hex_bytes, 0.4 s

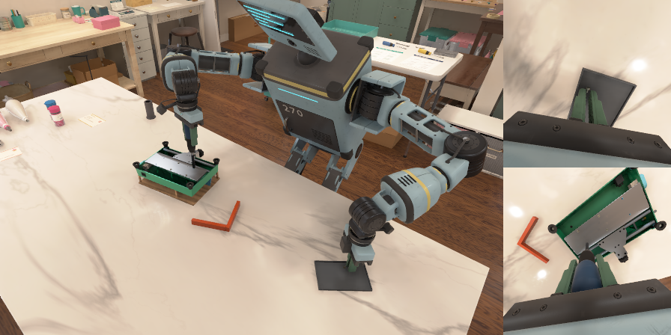R -207 620 978, -1 100 -2, -64 1 77, 34. L 295 812 601, 0 100 0, 6 0 -100, 7. Base. Camera 827, 0 60 80, 100 -1 0

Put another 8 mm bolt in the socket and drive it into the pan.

8058047CA800800800FF8800800800800800800EBB800800800
